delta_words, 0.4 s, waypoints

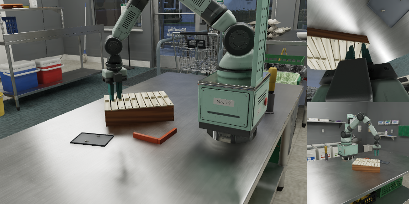R -173 374 1229, -4 100 7, -88 0 -48, 24. Camera 513, -1 31 95, 100 3 0

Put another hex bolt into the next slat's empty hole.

R left 27 down 1 near 44 tipaway 14 ccw 24 tipleft 12
